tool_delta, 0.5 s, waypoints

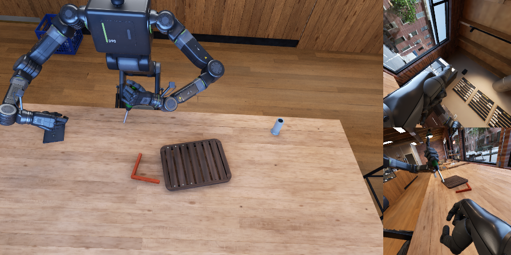R -541 981 789, 40 64 66, 88 -5 -48, 4, tips 18 33 106, 18 61 108, 6 43 73, -10 41 64, -22 39 58. L -248 779 820, -83 -29 48, 34 42 84, 0, tips 65 -95 79, 21 -36 70, 5 -32 67, -11 -28 61, -28 -39 73. Base. Camera 1881, 4 79 61, 100 -6 0

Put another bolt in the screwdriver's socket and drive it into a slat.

R471446524528458460501t500500500i500499500m500500500r500499502l500500502 L519527394517486492500t499499500i500498495m500497493r499498496l500500498 B500500500
